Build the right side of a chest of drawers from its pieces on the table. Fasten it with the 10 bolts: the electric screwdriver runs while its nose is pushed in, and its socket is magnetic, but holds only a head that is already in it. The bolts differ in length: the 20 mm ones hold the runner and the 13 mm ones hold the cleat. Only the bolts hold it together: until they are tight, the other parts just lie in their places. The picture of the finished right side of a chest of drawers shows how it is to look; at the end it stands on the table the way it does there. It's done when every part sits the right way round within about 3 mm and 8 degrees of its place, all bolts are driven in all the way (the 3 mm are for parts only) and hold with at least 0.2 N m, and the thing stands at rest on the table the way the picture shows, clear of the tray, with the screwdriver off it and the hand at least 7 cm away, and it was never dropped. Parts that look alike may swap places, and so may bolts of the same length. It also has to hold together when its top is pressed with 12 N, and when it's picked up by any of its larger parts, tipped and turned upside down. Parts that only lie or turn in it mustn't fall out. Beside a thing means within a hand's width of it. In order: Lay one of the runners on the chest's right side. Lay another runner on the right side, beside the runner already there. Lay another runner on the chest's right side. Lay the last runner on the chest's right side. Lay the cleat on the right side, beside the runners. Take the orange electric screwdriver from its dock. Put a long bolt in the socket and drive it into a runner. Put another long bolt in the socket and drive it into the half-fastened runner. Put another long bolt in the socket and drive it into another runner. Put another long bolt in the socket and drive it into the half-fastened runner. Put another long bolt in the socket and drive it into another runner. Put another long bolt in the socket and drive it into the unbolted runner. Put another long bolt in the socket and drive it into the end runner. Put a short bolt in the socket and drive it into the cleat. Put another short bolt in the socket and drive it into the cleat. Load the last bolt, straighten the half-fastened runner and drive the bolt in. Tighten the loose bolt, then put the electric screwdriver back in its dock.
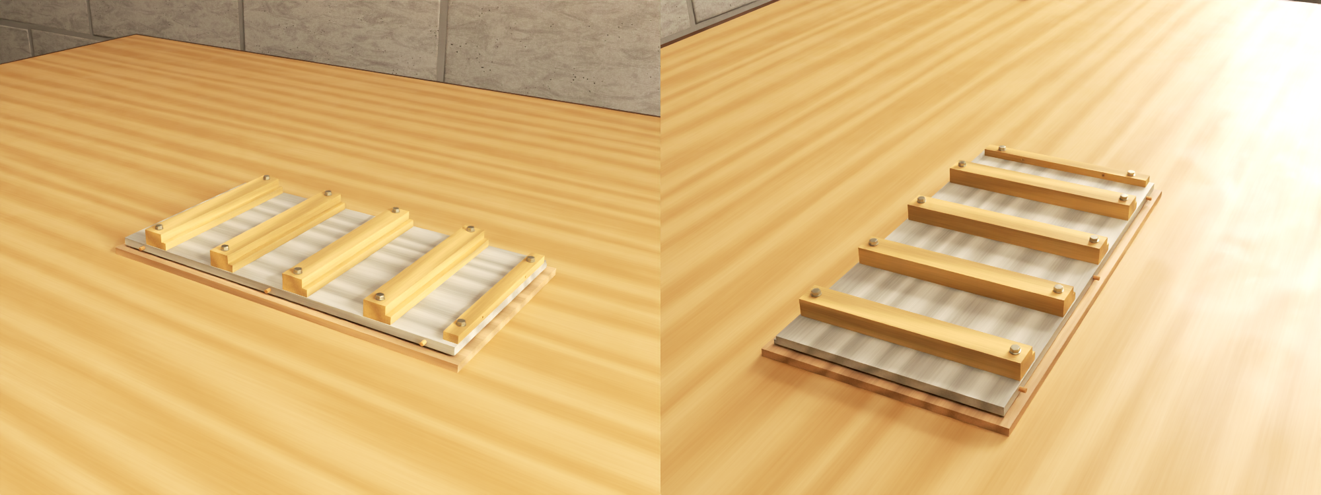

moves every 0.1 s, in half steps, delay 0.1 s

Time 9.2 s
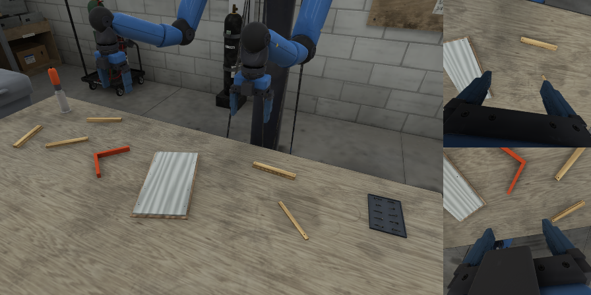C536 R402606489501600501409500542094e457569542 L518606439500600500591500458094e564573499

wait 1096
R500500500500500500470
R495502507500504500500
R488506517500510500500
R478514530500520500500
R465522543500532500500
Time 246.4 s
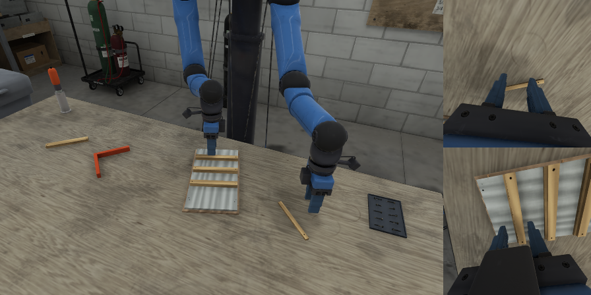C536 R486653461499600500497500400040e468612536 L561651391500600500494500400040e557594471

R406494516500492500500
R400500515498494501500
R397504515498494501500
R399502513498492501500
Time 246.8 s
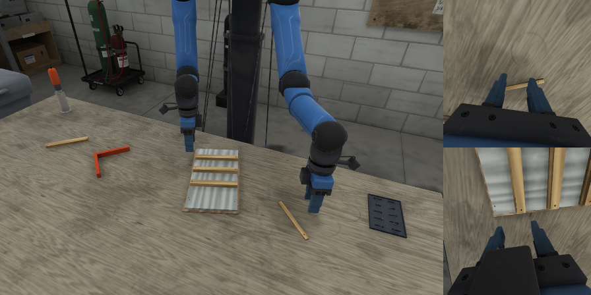C536 R465651464500600499502499400060e460616540 L560651391500600500494500400040e557594471

R399502513497492502500
R400500515497492502500
R401500516498494501500
R400500518501494502500
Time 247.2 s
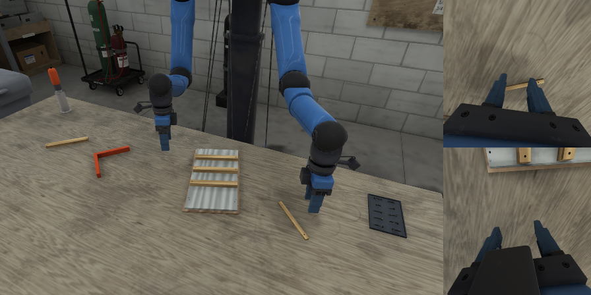C536 R442651467499600497508497400064e451618544 L561651391500600500494500400040e557594471

R400502518501492502500
R400500518501492502500
R398498519501494502500
R399496521501494502500
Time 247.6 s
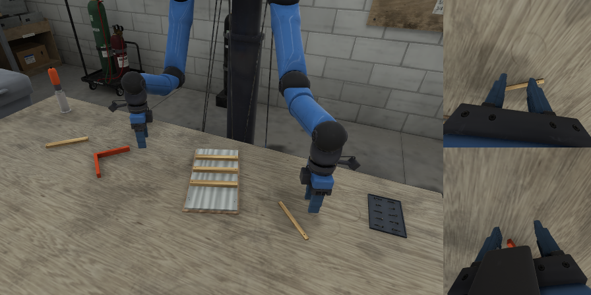C536 R420652471500600498514499401064e443618546 L561651391500600500494500400040e557594471

R402496521503492500500
R403498522503492500500
R402498521503494500500
R399498521503494500500
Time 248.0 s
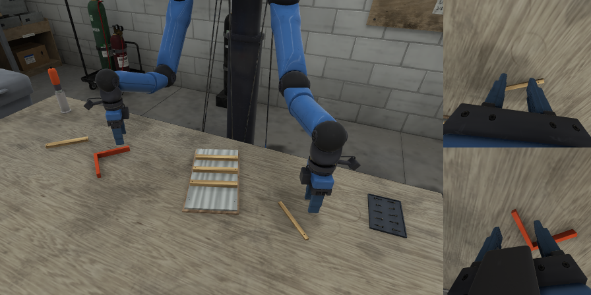C536 R398651476500600500519500402064e434615545 L561651391500600500494500400040e557594471

R398496519501492502500
R399496521498492501500
R399498521500494500500
R401498519501494502500
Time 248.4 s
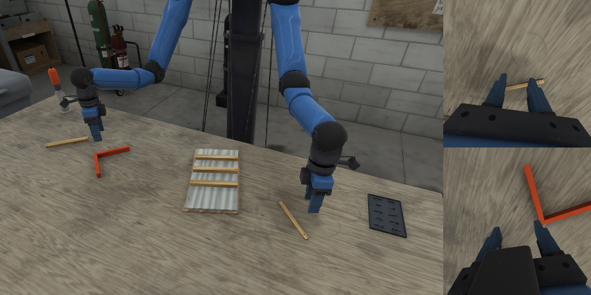C536 R375651481501600501525500403064e423611543 L561651391500600500494500400040e557594471

R400498518500492503500
R400500518498492501500
R401502519498494501500
R411502519498494501500
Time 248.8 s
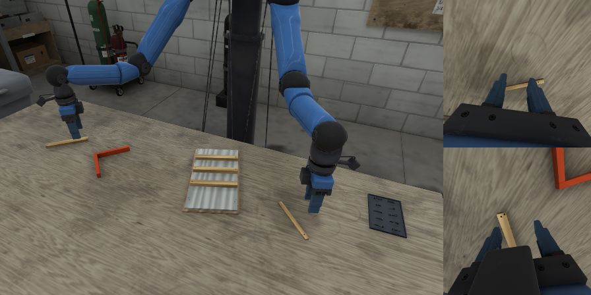C536 R353651485501600501530501405064e410602541 L561651391500600500494500400040e557594471

R427500514500494500500
R451498508501496502500
R471498505500498503500
R487498503
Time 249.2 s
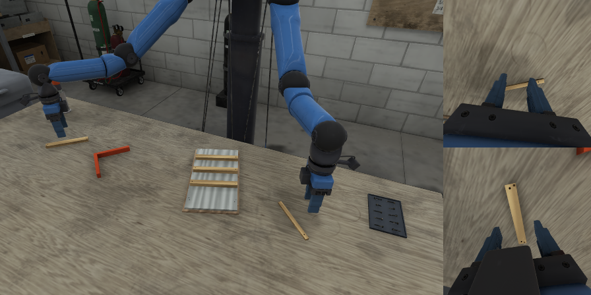C536 R338652488501600501534501406064e399592539 L560651391500600500494500400040e557594471

hold
hold
hold
hold
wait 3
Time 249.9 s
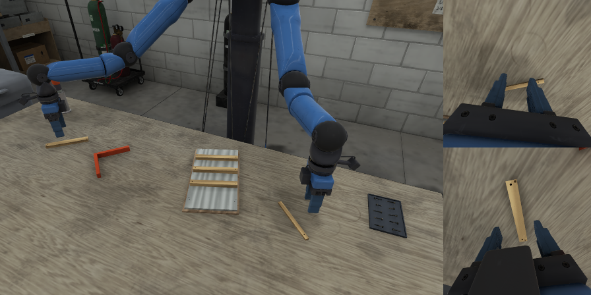C536 R337651488500600501534501406064e398591540 L561651391500600500494500400040e557594471

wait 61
R504504502500500500478
R510510503
R522520506
R535530508
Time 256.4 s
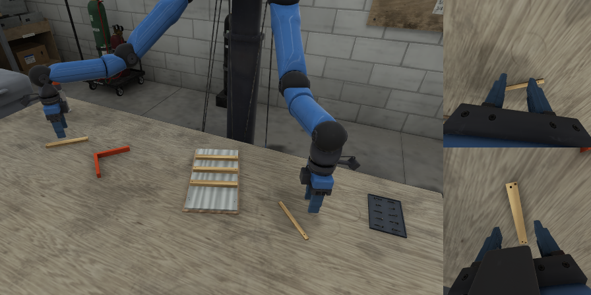C536 R339653488500600501534501406063e399592540 L561651391500600500494500400040e557594471

R540538509
R537538512500498500500
R527534509
R515528506
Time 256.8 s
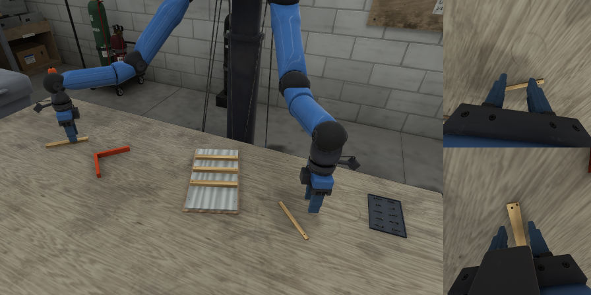C536 R347661490500600501535501406042e406601543 L561651391500600500494500400040e557594471

R507522502
R503514500
R500506500
hold
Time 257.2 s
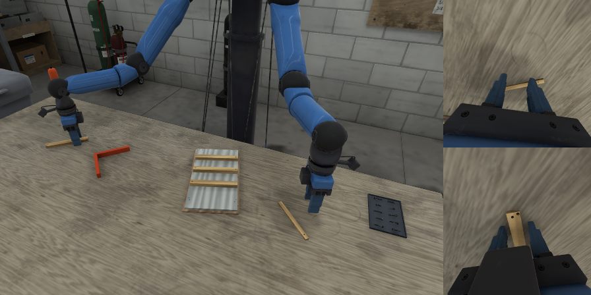C536 R349665491500600501535501406042e408603544 L560651391500600500494500400040e557594471

hold
R500500500500500500460
R500500500500500500460
R500500500500500500460
hold
R501498502500500500472
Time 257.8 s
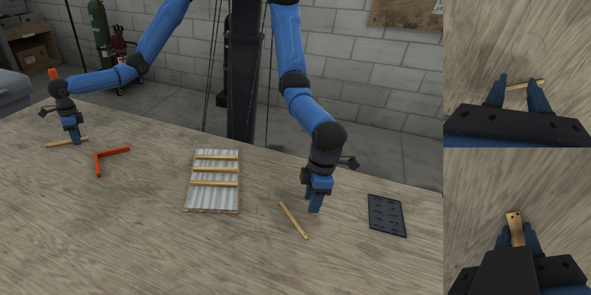C536 R348666491500600501535501406022e407602544 L561651391500600500494500400040e557594471

hold
hold
R500500500
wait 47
R500496500 L495498504501496502508
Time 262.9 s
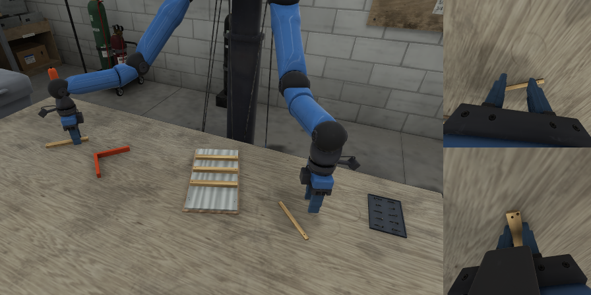C536 R349666491500600501535501406021e407603544 L561651391500600500494500400040e557594471

R500490500 L486496511504488505500
R500478500 L472490519509476511500
R500460500500502500500 L457486529514464517500
R503448495500510497500 L440480537517452522500
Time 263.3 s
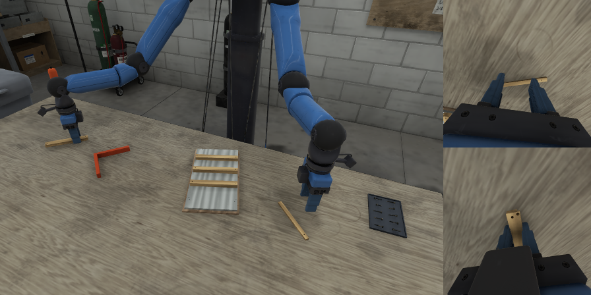C536 R348663491500600501535501406021e408603544 L557650393496600503504503400048e556595471

R509442488499522493500 L428476544523442526500
R515446480500536487500 L421474544529438528500
R526460475502550483500 L418474541532436528500
R534468468504560479500 L419474536534436527500
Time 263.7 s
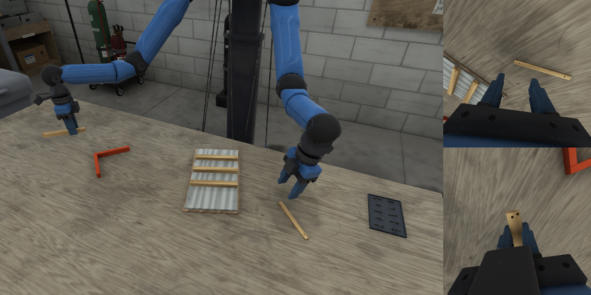C536 R350651488505600500518499402021e406600542 L542645402474596513542523412048e555598474

R541474465504566476500 L418474531537438524500
R549478462507566474500 L418472531541440524500
R557484463512566473500 L417470534544444524500
R563488463516566472500 L420468537548448523500
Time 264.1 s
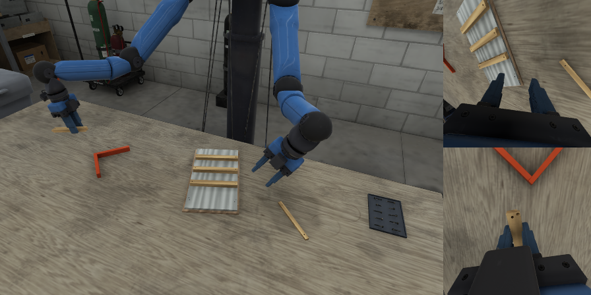C536 R359646480522598498470505405021e404594538 L524639410450584520569553451048e553602477

R568492464518564471500 L422468540554452521500
R576496464521562468500 L423468548560456519500
R581496467525560467500 L425468554564462516500
R585498469528558468500 L429470555567468514500
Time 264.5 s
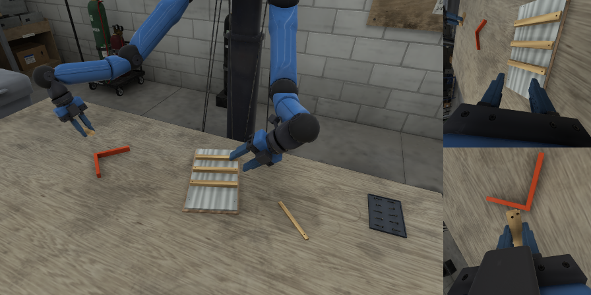C536 R375644472541591496432528432021e405591533 L506633419430566527569572504048e551606482

R588502469530556467500 L432468559570472511500
R592502471534554466500 L432468559571476510500
R593502476537552466500 L432468556571478510500
R595504479540550466500 L429466553573480509500
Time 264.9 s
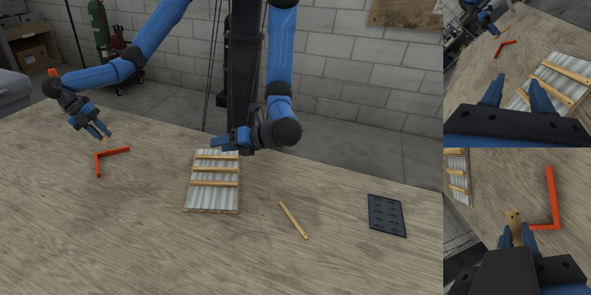C536 R394644465561579494422558475021e409592531 L490626432418542539557561555048e547611488

R595504479543548464500 L427466547575484508500
R595502479544546463500 L431468541569488507500
R595500482546544464500 L440474537562490505500
R592500484547542463500 L455480527549494505500
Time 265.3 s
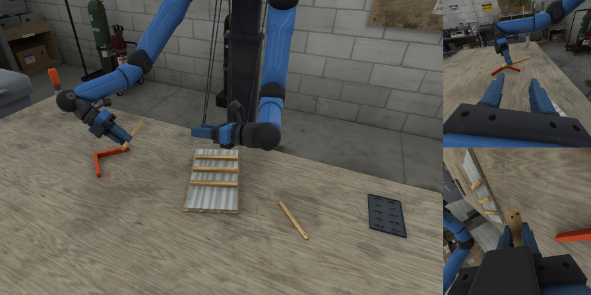C536 R415645460577563492440576524021e415596530 L475619442411515543546524586048e543615495

R589500487547540463500 L472486519532496505500
R584496490550538463500 L485490510518498504500
R578492492550536461500 L495496504
R568486493550536461500
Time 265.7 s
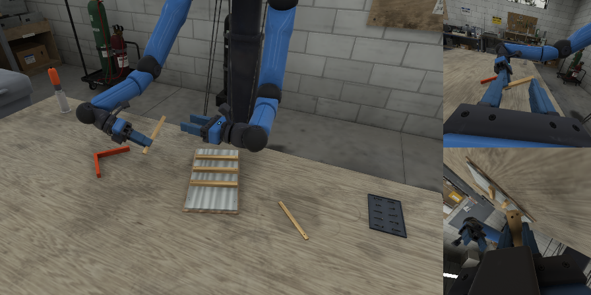C536 R435645457589544487475571566021e423603533 L467615447409501542542500591048e541617499

R559482492549534459500
R552472492548532457500
R544460491548530455500
R532454493544528455500
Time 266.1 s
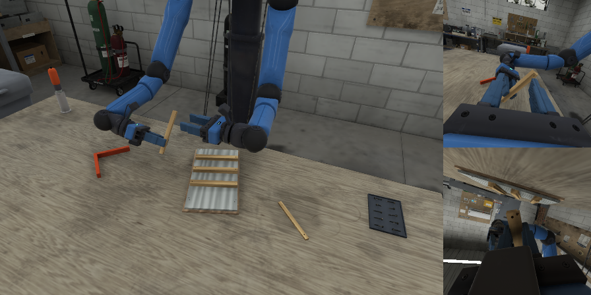C536 R449641455594523475514542590021e430611539 L467615447409500542542500591048e541617499

R523452494539524459500
R515458496530520467500
R508468497518514478500
R503482498510508487500
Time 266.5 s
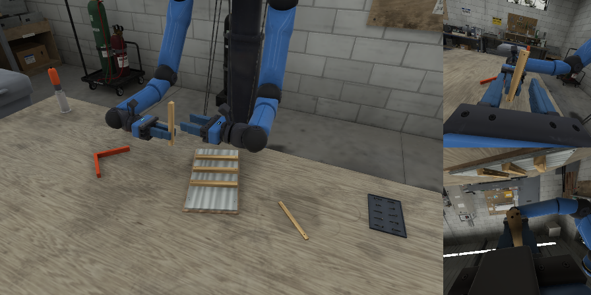C536 R455631453592504461538506592021e435617547 L467615447409500542542500591048e541617499

hold
hold
hold
hold
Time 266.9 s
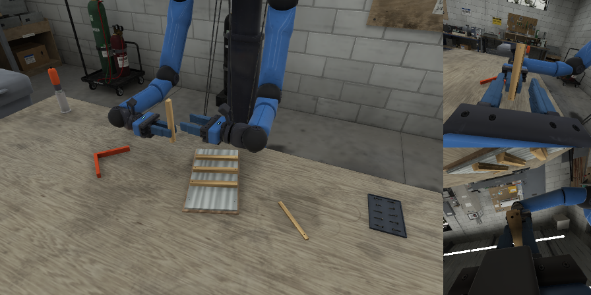C536 R455629453591500458542499591021e436618549 L467615447409500542542500591048e541617499

hold
R500498500
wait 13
L494500502
L485504507
L474508513502500499500
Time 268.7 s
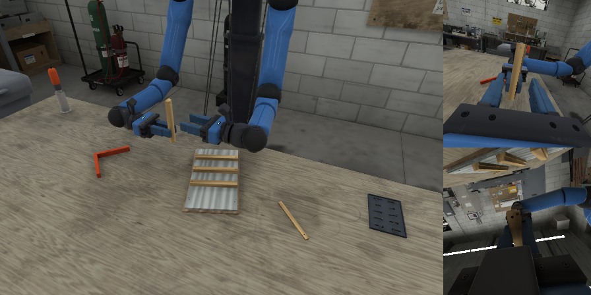C536 R455628453591500458542500591021e436618549 L467616447409500542542500591048e541617499

L464514518
L458514520
L458512520
L467506516
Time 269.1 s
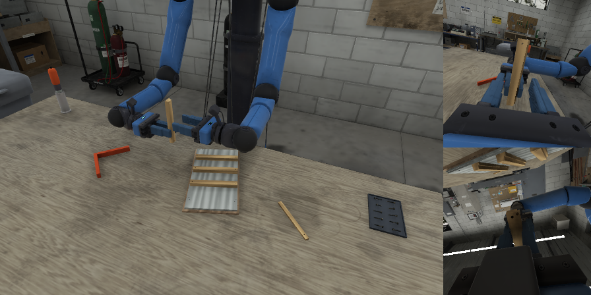C536 R455628453591500458542500591021e436618549 L459618451409500543543499591048e539618501

L476502511
L483500508
L491498505
L494498502
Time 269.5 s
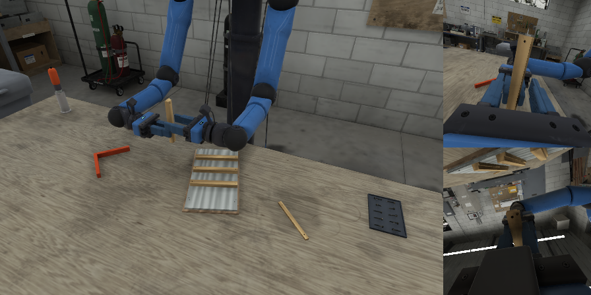C536 R455628453591500458542500591021e436618549 L453619453409501542542499591048e537618503

L498500501
hold
L501500502500500500460
L500498500500500500460
L500498500500500500460
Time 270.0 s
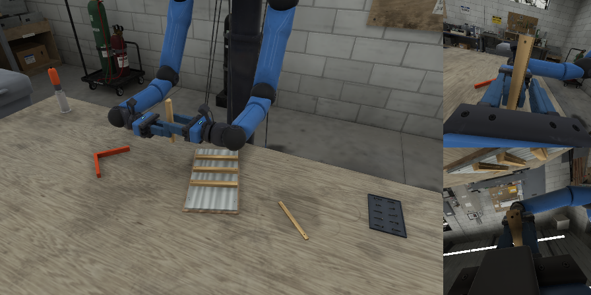C536 R455628453591500458542500591021e436618549 L453619454409501542542499591048e537618503

hold
L500500500500500500463
hold
hold
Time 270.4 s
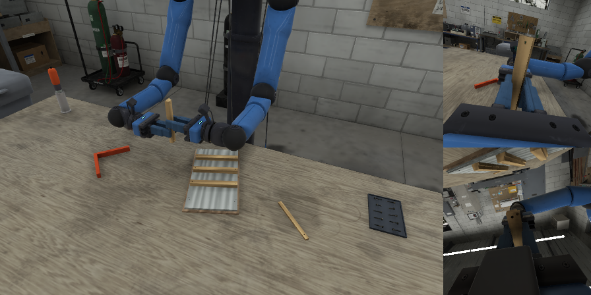C536 R455628453591500458542500591021e436618549 L453619454409501542542499591021e536618503

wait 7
R498500501500500500521
hold
hold
hold
R501498502
